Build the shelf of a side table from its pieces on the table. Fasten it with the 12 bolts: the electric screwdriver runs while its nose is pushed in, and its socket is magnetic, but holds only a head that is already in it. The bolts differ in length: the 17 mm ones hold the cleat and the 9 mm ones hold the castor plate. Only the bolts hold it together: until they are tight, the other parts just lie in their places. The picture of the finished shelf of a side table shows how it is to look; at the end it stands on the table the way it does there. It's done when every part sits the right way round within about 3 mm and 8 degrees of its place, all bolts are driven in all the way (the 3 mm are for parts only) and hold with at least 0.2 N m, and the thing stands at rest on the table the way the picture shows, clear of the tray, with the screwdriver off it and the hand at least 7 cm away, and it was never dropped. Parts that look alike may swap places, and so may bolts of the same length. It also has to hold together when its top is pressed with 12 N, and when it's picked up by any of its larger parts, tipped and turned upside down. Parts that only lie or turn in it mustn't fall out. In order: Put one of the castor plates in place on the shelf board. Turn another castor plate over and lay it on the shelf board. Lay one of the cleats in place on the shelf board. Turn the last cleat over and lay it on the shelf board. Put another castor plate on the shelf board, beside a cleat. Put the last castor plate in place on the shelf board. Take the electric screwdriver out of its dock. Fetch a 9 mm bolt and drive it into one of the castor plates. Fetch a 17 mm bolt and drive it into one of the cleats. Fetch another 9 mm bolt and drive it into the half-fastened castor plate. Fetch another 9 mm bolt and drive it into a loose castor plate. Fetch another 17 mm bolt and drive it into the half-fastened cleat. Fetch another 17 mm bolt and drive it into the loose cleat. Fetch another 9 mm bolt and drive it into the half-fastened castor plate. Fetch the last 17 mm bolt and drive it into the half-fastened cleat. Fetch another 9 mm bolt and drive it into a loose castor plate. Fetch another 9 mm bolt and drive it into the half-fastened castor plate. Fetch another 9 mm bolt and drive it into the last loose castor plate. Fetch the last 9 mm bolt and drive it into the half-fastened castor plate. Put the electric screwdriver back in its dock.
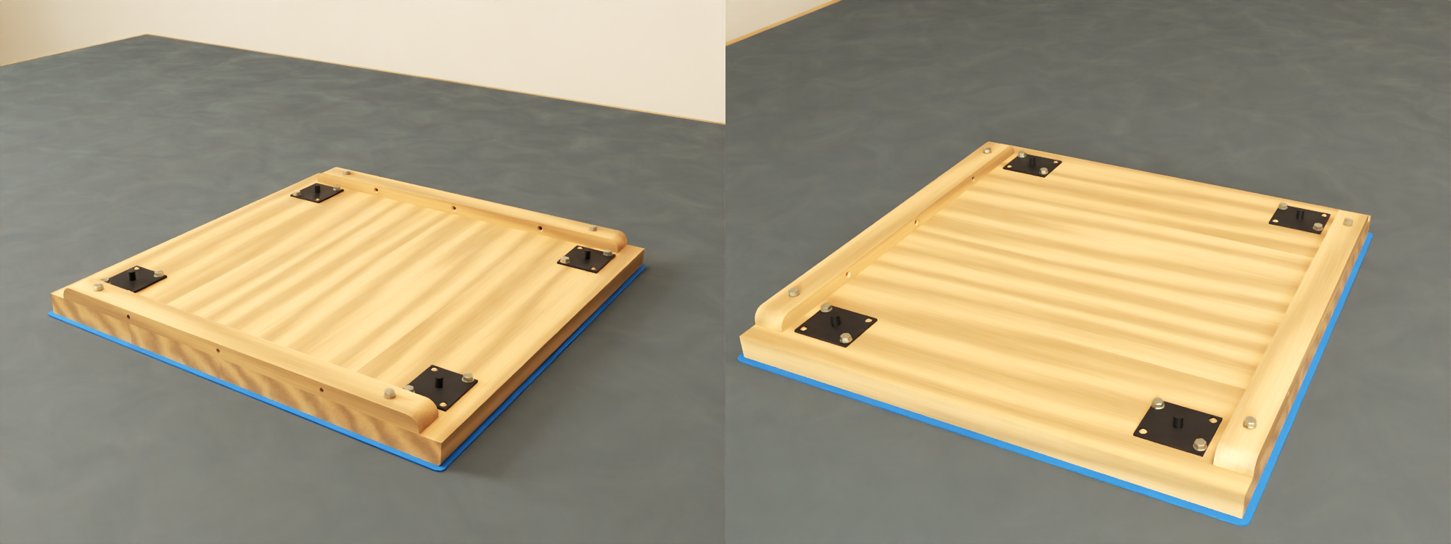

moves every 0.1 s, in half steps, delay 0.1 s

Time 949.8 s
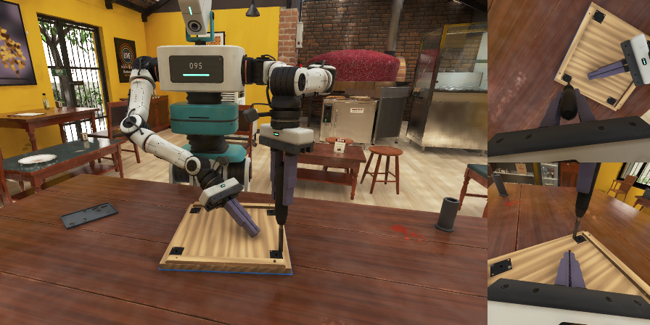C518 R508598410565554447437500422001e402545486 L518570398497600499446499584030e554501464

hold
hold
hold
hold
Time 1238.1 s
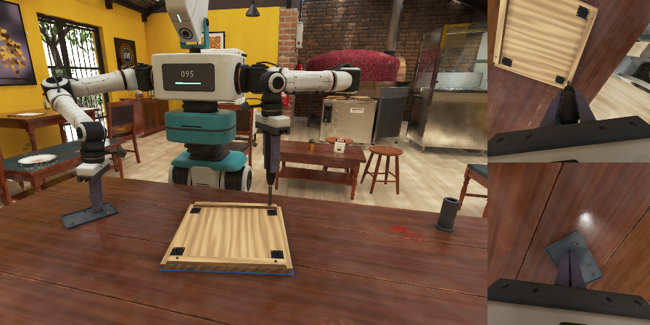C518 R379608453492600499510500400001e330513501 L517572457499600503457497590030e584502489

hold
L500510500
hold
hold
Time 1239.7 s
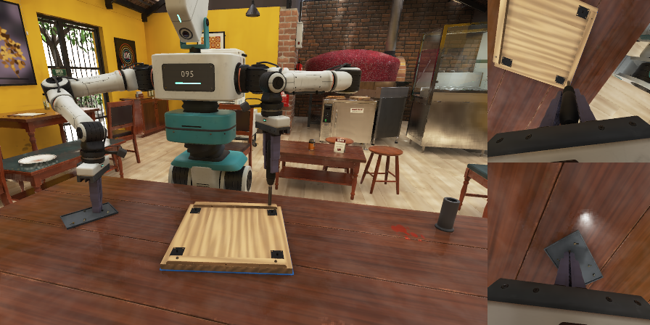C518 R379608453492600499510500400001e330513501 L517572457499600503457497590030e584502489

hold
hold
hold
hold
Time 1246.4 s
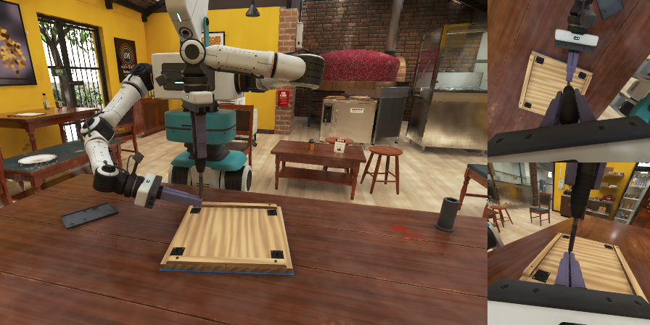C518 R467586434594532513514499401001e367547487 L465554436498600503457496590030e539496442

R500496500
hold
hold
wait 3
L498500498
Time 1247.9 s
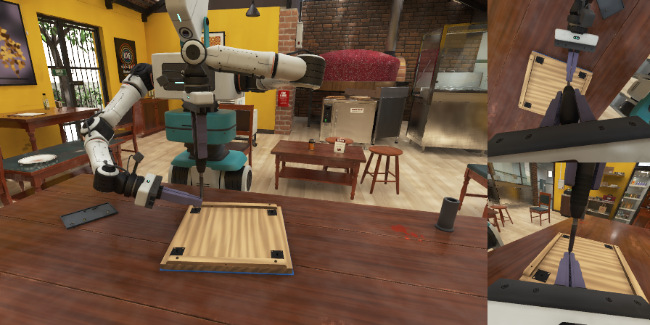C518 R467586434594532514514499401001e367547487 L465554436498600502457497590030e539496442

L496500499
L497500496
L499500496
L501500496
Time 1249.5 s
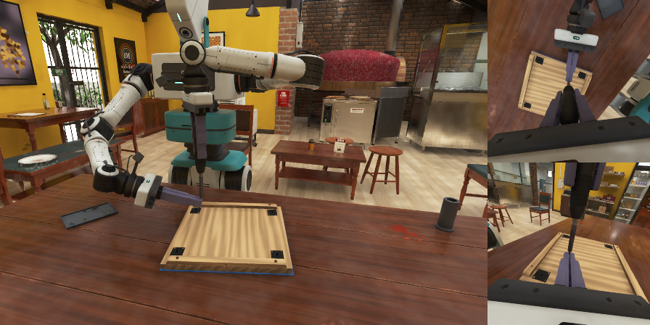C518 R467586434594532513514500401001e367547487 L465554436498600503457497590030e539497442

L500500500500440500500
L498500500500426500500
L498500502500424500500
L498498502500424500500
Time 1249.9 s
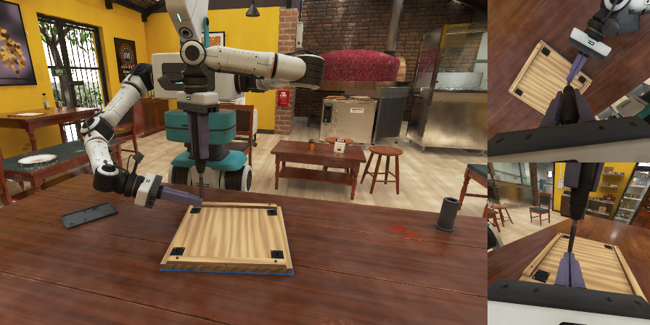C518 R467585434594532514514499401001e367547487 L464554435497600502426496568030e539496442

L500498500500422500500e505490503
L498498500500422500500
L498498500500430500500
L498498500500468500500
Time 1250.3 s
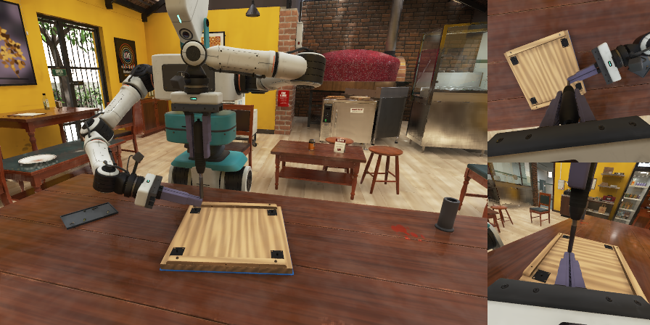C518 R467585434594532514514499401001e366548487 L463554434496600500401496514030e540495443

L498500500500512502500
L498500500500532500500
L500500500500536500500
L500498500500536502500
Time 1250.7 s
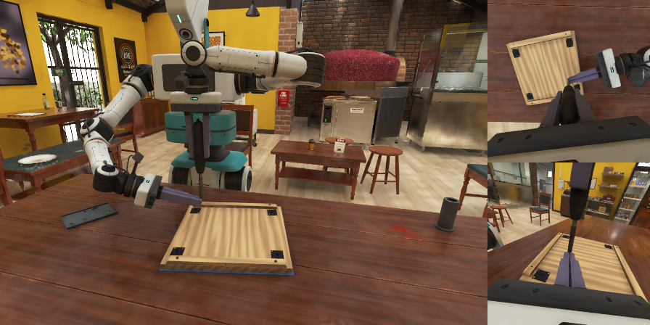C518 R466585434594532513514499401001e366548487 L463555434497600500401497512030e539495442

L500498500500536502500
L500498500500536500500
L500498500500534500500
hold
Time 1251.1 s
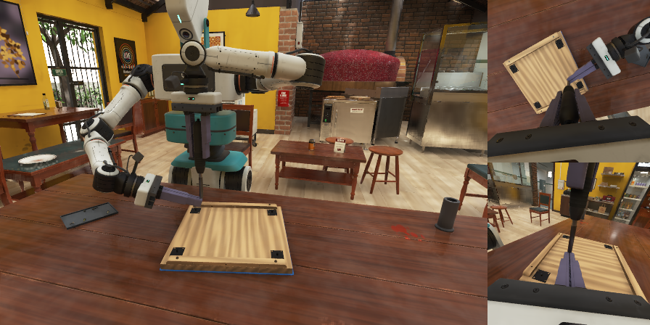C518 R467585434594532513514499401001e366548487 L463554435497600501408497539030e539496442

L500500502500498500500
L500500502500490500500
L500500500500490500500
L500500500500492500500
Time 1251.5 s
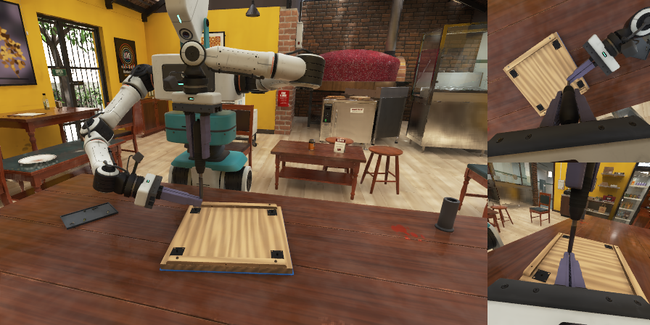C518 R467586434594532514514499401001e366548487 L463555435497600501410497543030e539496442

hold
hold
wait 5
R500500500500500500514
R500500500500500500507
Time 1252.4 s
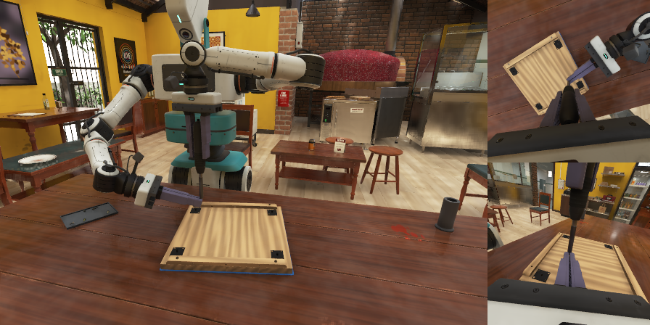C518 R467586434594532513514499401001e366548487 L463555435497600501408497540030e539496442

hold
hold
hold
hold
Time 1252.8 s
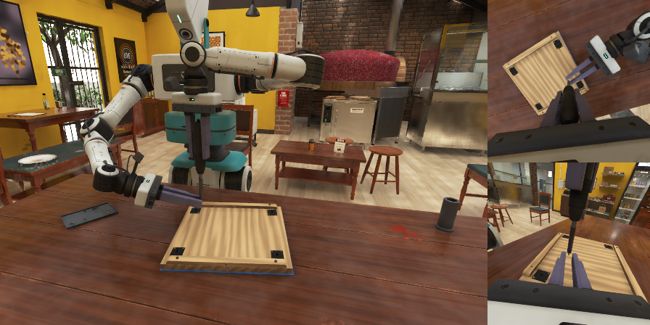C518 R467585434594532513514499401012e366548487 L463555435497600501408497540030e539496442

R498500500 L502494500
R490502502 L506492499
R478502502502502502500e488490502 L517492495500504500500
R466504504509504506500 L530494486500510500500
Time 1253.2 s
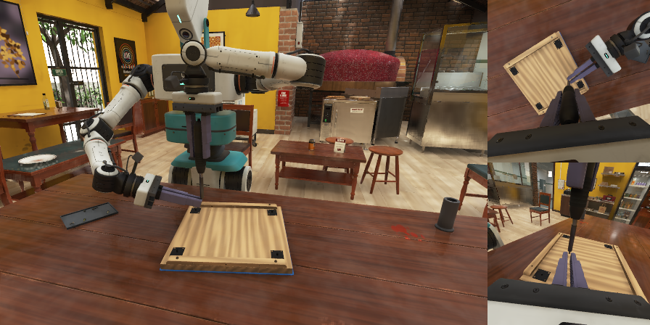C518 R466586434594532513514499401007e366548488 L464554435497600501408496540030e540496443

R454506506517506513503 L544498476500514500500
R445508512525510524500 L560502463500520500500
R436508516532516533500 L571506453500526500500
R431510521539522538500 L576510450500528500500
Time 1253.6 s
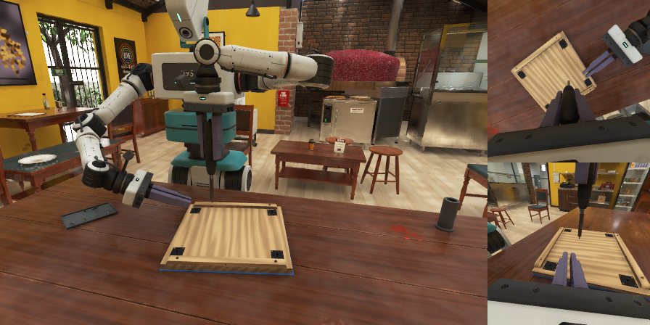C518 R456587435591541513508513401007e358543489 L474554429496600501413496550030e548496446

R425510526542526541500 L578512449500528500500
R421508526542528543500 L578512449500528498500
R422508528540532544500 L580514447500530498500
R424508528538536544500 L580512447500530498500
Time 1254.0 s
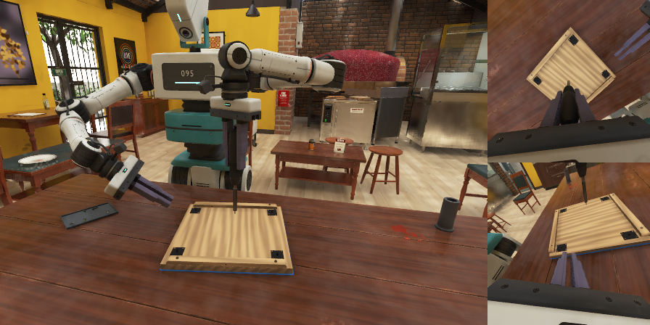C518 R441590439577563512481541411010e345530491 L491557418497600502426496567030e557499453

R425508526534538543500 L578510447498528500500
R425508526530540543500e476434502 L576508446498528500500
R423506526528544544500 L570510449500528498500e510498510
R421506524526546544500e485442505 L562516458500524498500
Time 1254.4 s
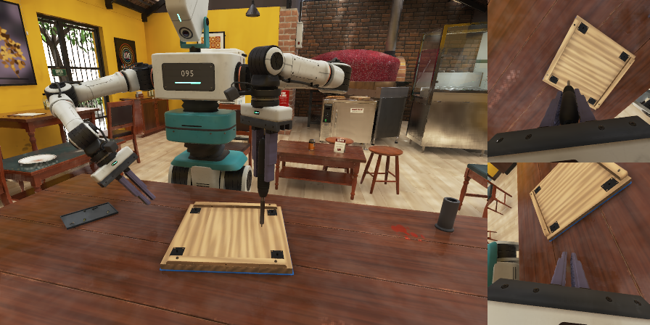C518 R424593444556582511442548434010e337516492 L509560407497600503443496582030e563501457

R421506524522548543500 L548522471498518500500e507502507
R419506527518550544500e489458508 L533524482500512500500
R419500525512550543500 L516518489498508498500
R420504529510552543500 L506520497500504498500
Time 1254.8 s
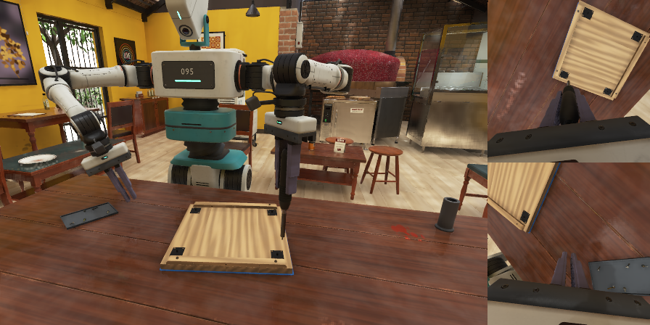C518 R405595448530595510410531470010e334503494 L521564400498600503455496589030e564501458

R421500526505552542500 L502508498
R423502526501552540500e500468502 L500502500
R427506523499550539500
R438512517498542533500
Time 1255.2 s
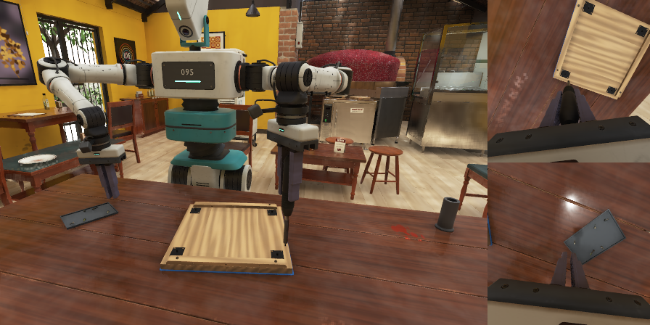C518 R386597453502600507400501510010e333496496 L522568399499600503457497590030e564503458

R452518515496532525500
R467520510497522519500
R481520507498512511500
R492518503
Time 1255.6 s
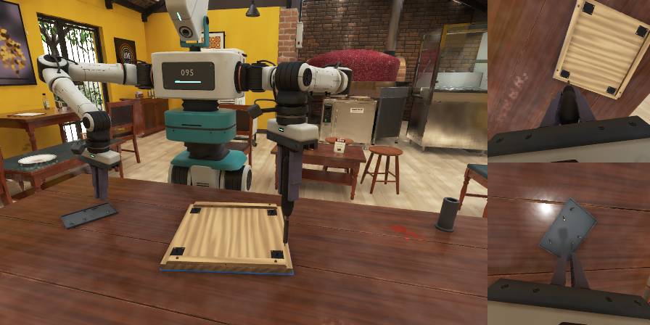C518 R374600457483598506408482535010e334495495 L522568399499600503457497590030e564503458

R498512502
hold
hold
hold
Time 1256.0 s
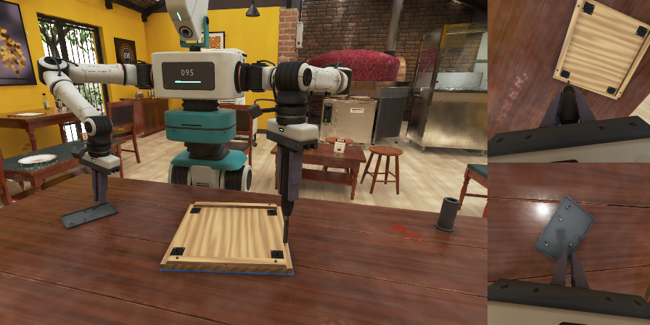C518 R373603457482598506409481536010e334497495 L522568399499600503457497590030e564503458

hold
hold
hold
hold
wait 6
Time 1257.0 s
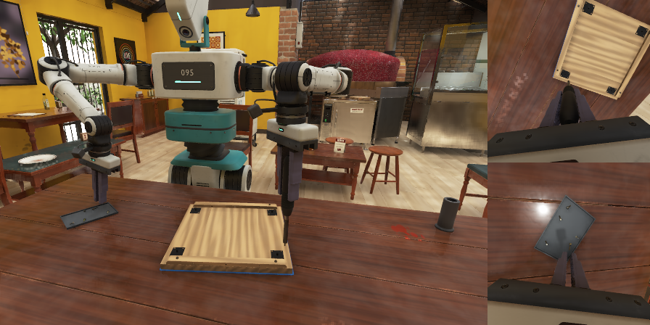C518 R373603457482598506409481536010e334497495 L522568399499600503457497590030e564503458

hold
hold
hold
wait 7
R500502498
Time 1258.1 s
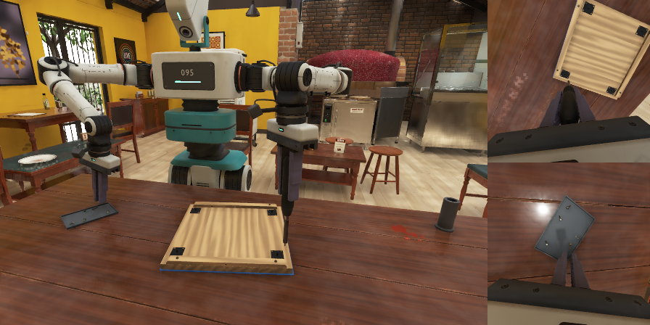C518 R373603457482598506409481536010e334497495 L522568399499600503457497590030e564503458

R497502494 L497502496
R494502489 L493504493
R491504483 L489506494
R488506480 L487506494
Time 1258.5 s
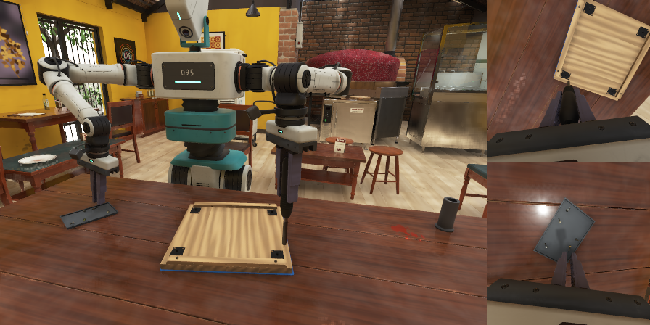C518 R372603455482598506409481536010e334497494 L521569398499600503457497590030e564503458

R489506482 L491506496
R489508484 L495506497
R492510489 L498504498
R497512494 L500502500
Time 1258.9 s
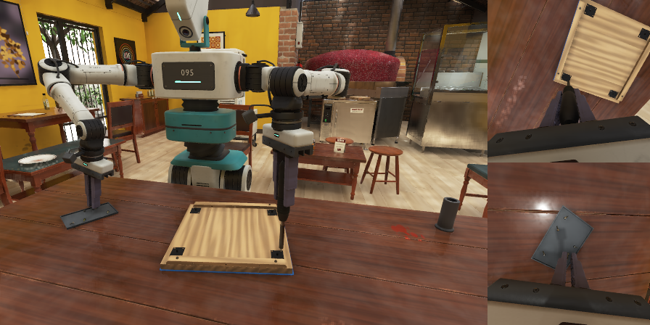C518 R369605451482598506409481537010e335498493 L519570397499600503457497590030e562504456

R500512498 L500502500
R500508500 L500502500
R498504500 L498502500
R498502502500500500497
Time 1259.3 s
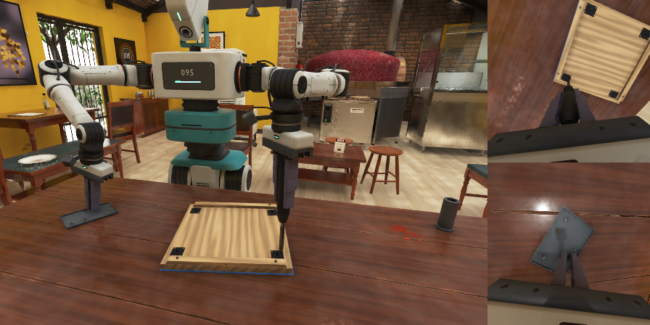C518 R369607451482598506409481536010e335500493 L519571397499600503457497590030e562504456

hold
hold
hold
R500502500
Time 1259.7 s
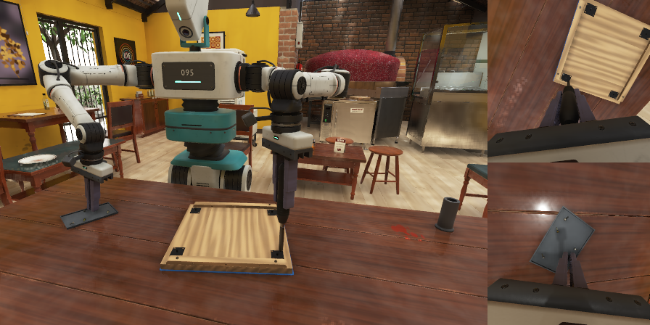C518 R369607451482598506409481536006e335500493 L519572397499600503457497590030e562504456

hold
R500502500500498500497 L500498500
hold
R500502500500500500500
R500502500500500500507
hold
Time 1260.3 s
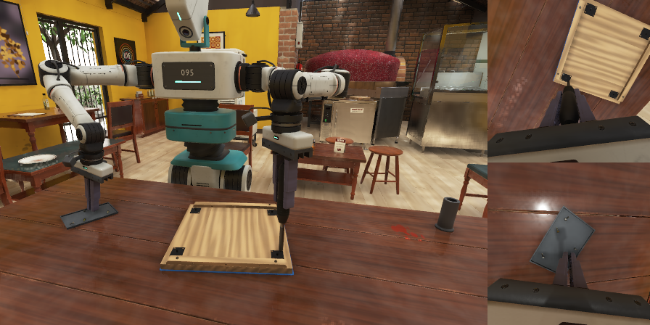C518 R369607451482598506409481536006e335500493 L519572397499600503457497590030e562504456

hold
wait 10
R500500500 L500500500
R502500500 L500504500
R505500495
